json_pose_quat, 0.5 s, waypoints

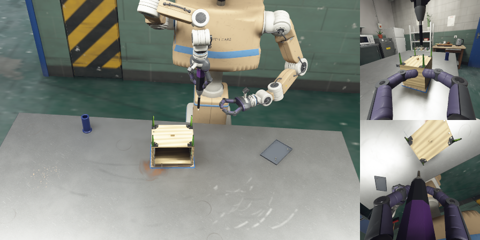R 320 -81 385, -7 4 -100, -55 -84 1, 26, tips 0 -26 145, 0 17 146. L 275 33 209, 44 -90 0, -90 -44 0, 7, tips 0 13 130, 0 -11 130. Base. Camera 1726 -138 1416, -75 -1 -66, -4 100 3
{"right": {"position": [0.320, -0.081, 0.385], "rotation": [0.008, -0.958, 0.284, 0.037], "gripper": 0.026, "thumb": [0.000, -0.026, 0.145], "index": [0.000, 0.017, 0.146]}, "left": {"position": [0.275, 0.033, 0.209], "rotation": [0.375, 0.598, -0.376, 0.600], "gripper": 0.007, "thumb": [0.000, 0.013, 0.130], "index": [0.000, -0.011, 0.130]}, "base": [0.000, 0.000, 0.000]}

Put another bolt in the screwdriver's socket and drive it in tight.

{"right": {"position": [0.341, -0.109, 0.327], "rotation": [0.007, -0.958, 0.285, 0.036], "gripper": 0.011, "thumb": [0.000, 0.001, 0.135], "index": [0.000, -0.021, 0.123]}, "left": {"position": [0.315, 0.134, 0.162], "rotation": [0.337, 0.551, -0.509, 0.570], "gripper": 0.012, "thumb": [0.000, 0.015, 0.130], "index": [0.000, -0.014, 0.130]}}
